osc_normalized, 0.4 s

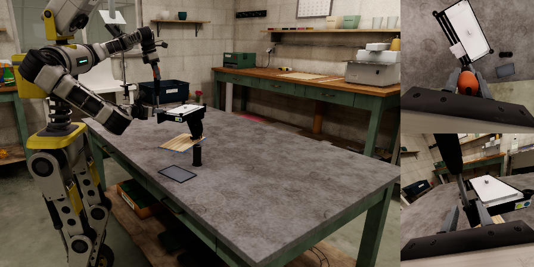R 357 264 969, 56 81 -18, 82 -57 0, 40. L 368 273 1135, 24 8 -97, 32 -95 0, 34. Base. Camera 567 -1196 1336, 1 95 -32, 100 -1 0

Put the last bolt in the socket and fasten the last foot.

[0.016, 0.029, -0.005, 0.000, 0.000, 0.000, 0.37, 0.000, 0.000, 0.000, 0.000, 0.000, 0.000, 0.56, 0.000, 0.000, 0.000]
